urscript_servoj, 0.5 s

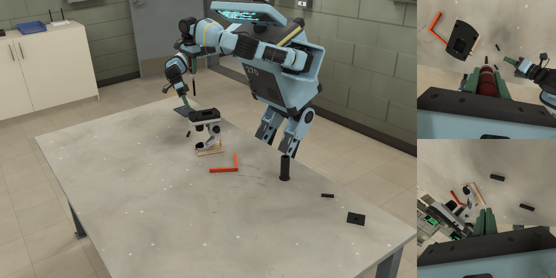R joints 86 58 -72 109 104 -59 67, 465 -171 155, 2 66 -76, -43 -68 -59, 2. L joints 135 0 -86 70 -71 101 -107, 480 -56 395, 0 0 -100, 0 -100 0, 31. Torso joints 434. Base. Camera 1374 1518 983, -46 -75 -48, -83 55 -6
servoj([1.5014, 1.0115, -1.2551, 1.8995, 1.8141, -1.0348, 1.1609]) # right
rq_move(251) # right
servoj([2.3587, -0.0012, -1.4925, 1.2180, -1.2370, 1.7671, -1.8725]) # left
rq_move(183) # left
set_torso([0.434])
set_base([0.000, 0.000, 0.0000])

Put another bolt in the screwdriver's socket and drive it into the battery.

servoj([1.3940, 0.9426, -1.1905, 1.8396, 2.1697, -0.8104, 1.5629]) # right
rq_move(255) # right
servoj([2.3574, -0.0014, -1.4925, 1.2170, -1.2366, 1.7673, -1.8732]) # left
rq_move(206) # left
